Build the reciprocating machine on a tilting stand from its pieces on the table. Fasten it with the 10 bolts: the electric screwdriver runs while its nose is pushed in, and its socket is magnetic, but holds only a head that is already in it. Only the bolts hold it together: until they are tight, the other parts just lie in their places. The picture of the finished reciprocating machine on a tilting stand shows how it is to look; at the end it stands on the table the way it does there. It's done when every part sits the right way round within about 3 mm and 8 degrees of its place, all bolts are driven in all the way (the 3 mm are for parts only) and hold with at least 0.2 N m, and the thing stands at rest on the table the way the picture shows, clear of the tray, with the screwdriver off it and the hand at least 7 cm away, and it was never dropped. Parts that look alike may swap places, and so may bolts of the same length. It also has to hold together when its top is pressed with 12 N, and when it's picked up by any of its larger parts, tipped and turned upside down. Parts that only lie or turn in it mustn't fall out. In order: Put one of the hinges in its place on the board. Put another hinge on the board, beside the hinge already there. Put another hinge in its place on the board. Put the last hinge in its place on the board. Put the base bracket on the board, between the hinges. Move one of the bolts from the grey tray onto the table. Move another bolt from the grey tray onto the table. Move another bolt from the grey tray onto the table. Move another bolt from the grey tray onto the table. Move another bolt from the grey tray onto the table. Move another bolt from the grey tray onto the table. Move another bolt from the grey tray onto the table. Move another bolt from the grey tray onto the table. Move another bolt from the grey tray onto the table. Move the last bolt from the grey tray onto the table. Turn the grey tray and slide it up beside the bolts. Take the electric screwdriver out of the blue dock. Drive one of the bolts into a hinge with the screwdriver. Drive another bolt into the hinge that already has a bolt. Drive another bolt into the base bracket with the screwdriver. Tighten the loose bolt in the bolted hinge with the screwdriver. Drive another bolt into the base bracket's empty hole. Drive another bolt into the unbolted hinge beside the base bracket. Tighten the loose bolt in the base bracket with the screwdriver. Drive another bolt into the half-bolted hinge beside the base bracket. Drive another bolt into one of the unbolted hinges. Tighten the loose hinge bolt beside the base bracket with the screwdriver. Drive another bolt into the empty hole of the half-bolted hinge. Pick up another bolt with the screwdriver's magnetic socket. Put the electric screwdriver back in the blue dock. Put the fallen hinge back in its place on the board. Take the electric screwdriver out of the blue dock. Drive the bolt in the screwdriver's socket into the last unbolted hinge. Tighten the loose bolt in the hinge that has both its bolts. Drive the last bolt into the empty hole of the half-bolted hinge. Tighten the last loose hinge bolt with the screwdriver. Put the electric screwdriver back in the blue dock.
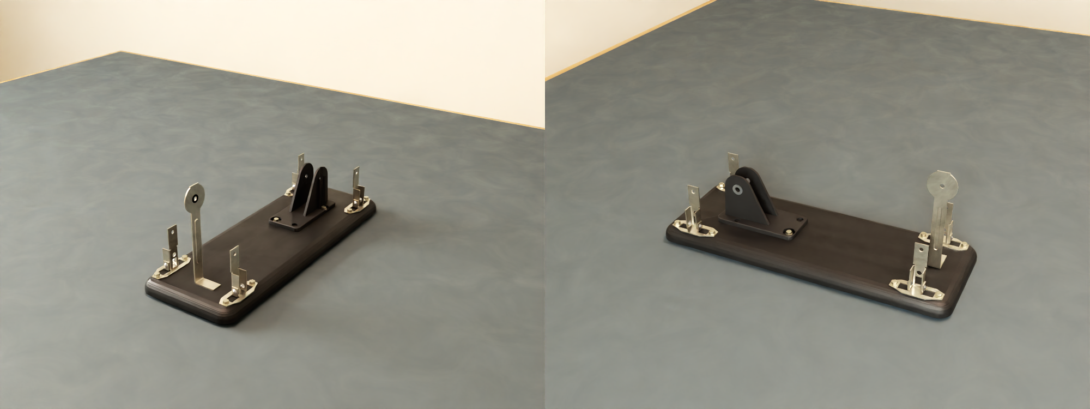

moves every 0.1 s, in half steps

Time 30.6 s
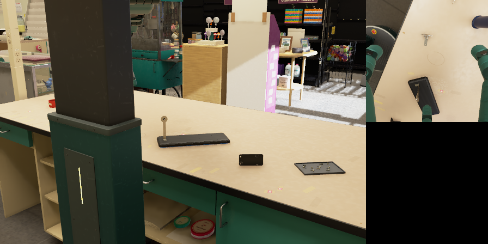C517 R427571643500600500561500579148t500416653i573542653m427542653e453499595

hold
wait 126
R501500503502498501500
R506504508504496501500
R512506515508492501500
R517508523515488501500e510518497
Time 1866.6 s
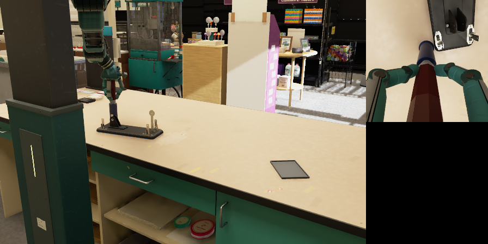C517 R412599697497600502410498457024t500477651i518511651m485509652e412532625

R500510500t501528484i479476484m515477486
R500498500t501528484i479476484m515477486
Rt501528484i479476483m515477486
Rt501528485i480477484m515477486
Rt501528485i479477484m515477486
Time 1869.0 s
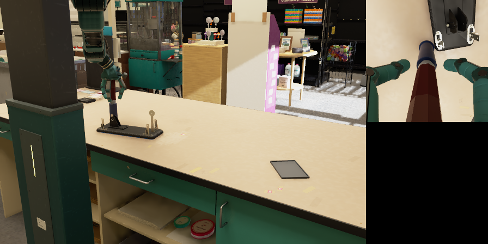C517 R412599697497600502410498457062t500461652i534520653m466519653e412532625

R500468500
R500446500
R501434498
R501428498
R500428500
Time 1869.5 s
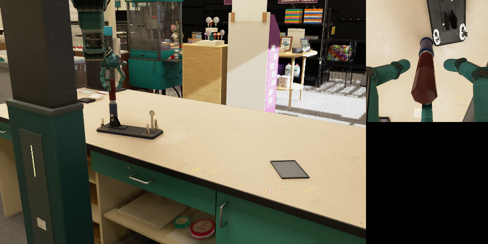C517 R412584697497600502410498457062t500461652i534520653m466520653e412533624

R501428503
R501428503
R500432500
R501438498
R501454498
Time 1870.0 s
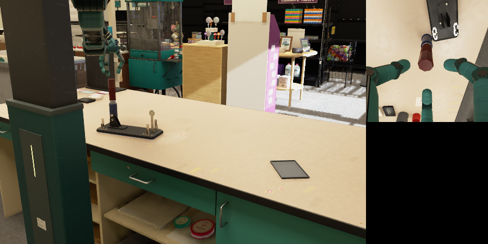C517 R413566697497600502410498457062t500461652i534520653m466520653e411529627

R500478500
hold
hold
hold
hold
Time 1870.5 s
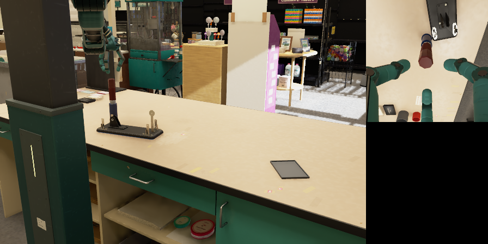C517 R413565697497600502410498457062t500461652i534520653m466520653e411528627

hold
hold
hold
hold
hold
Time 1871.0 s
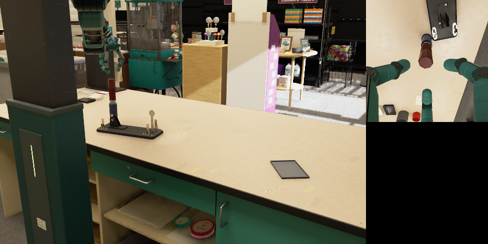C517 R413565697497600502410498457062t500461652i534520653m466520653e411528627

done
